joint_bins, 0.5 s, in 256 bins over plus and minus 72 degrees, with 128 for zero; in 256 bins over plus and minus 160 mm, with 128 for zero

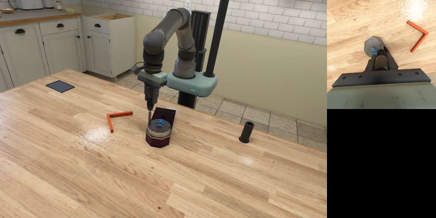R joints -10 46 0 56 0 78 19, 691 112 201, 1 1 -100, -17 -99 -1, 30. Torso joints 431. Base. Camera 1331 471 617, -77 -36 -53, -47 88 8

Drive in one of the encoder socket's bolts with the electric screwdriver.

128 128 128 128 128 128 128 3 128 128 128 128
